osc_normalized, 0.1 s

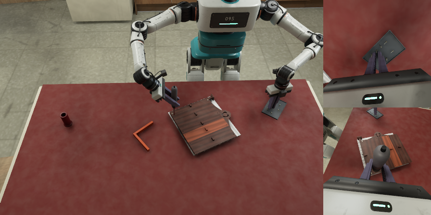R 539 -297 161, -1 65 -76, 100 0 -1, 31. L 471 257 23, 5 2 -100, -28 96 0, 9. Base. Camera 1405 -359 1235, -61 -1 -79, 0 100 -2

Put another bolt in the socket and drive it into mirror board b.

[0.000, -0.001, -0.006, 0.000, 0.000, 0.000, 0.99, 0.001, -0.003, -0.015, 0.000, 0.000, 0.000, 0.86, 0.000, 0.000, 0.000]
